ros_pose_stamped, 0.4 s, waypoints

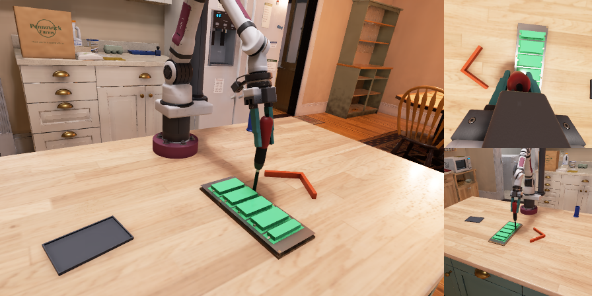R 399 51 178, 34 0 -94, 2 -100 0, 34. Camera 863 -447 431, -73 56 -39, 58 81 9
pose: {position: {x: 0.3988, y: 0.0514, z: 0.1776}, orientation: {x: 0.985, y: 0.008, z: 0.170, w: 0.000}}
gripper: {position: 0.0344}

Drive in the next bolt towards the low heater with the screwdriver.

pose: {position: {x: 0.3987, y: 0.0514, z: 0.1746}, orientation: {x: 0.985, y: 0.007, z: 0.171, w: 0.000}}
gripper: {position: 0.0000}
